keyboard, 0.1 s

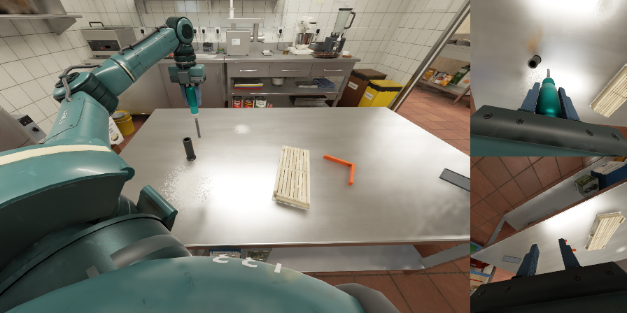R 492 254 63, 9 91 41, -97 0 22, 40. L -157 241 574, 0 100 0, 100 0 -8, 35. Base. Head 38 42. Camera 534, 0 67 74, 100 0 0

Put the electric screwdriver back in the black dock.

L> a16 r2 w7 q2 x35
